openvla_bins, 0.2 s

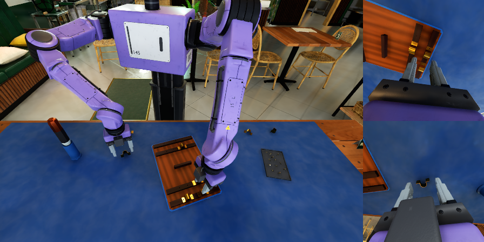R -251 125 719, -3 74 67, -93 23 -29, 60. L 74 221 586, -13 71 69, 46 66 -59, 36. Base. Camera 634, 2 -74 -68

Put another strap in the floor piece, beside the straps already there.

128 128 128 128 128 128 164 122 122 127 144 86 125 97 128 128 128
